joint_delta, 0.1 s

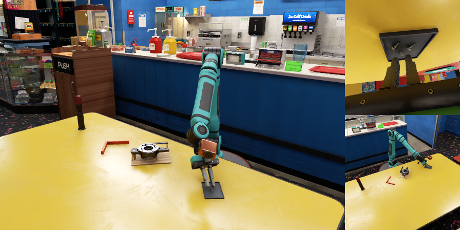R joints -11 5 120 60 24 -79, 751 213 791, 55 46 -69, -64 76 0, 13. Base. Camera 1694 491 1424, -85 -41 -33, -43 90 0

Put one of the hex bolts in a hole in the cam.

R496511499523493478500 B500500500
